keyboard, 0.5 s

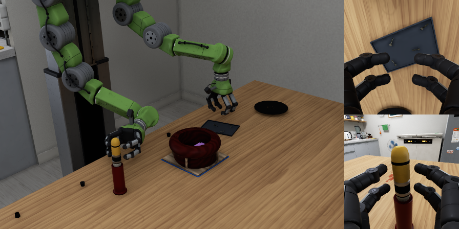R -209 729 1260, -32 0 -95, -95 1 32, 41, tips 19 -29 146, 18 28 146, -18 29 146, -18 -28 146. L 173 802 1671, 1 100 0, -63 0 77, 33, tips 19 25 131, 18 -25 131, -18 -25 130, -18 24 131. Base. Camera 883, -2 43 90, 100 4 0

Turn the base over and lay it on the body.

R> d20 r4 w45 i2 q1 l12 z18 thumb 0 -8 0 index 0 8 0 middle 0 8 0 ring 0 -8 0 L> a10 r6 s9 q24 z16 thumb 0 7 1 index 0 -5 2 middle 0 -7 2 ring 0 5 2
